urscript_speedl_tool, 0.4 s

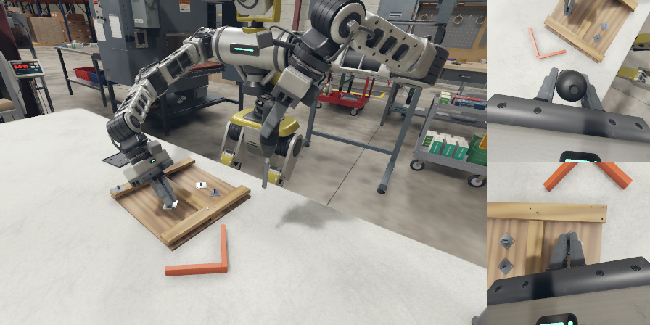R -175 406 526, 50 83 -24, -43 0 -90, 7. L 57 176 470, -40 90 15, 35 0 94, 36. Base. Camera 481, 2 48 88, 100 -4 0

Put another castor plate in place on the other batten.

speedl(in_tool([0.066, 0.081, 0.028, -0.60, -0.04, 0.91]), a=5) # right
rq_move(255) # right
speedl(in_tool([0.000, 0.000, 0.000, 0.00, 0.00, 0.00]), a=5) # left
rq_move(195) # left
set_base([0.000, 0.000, 0.000])
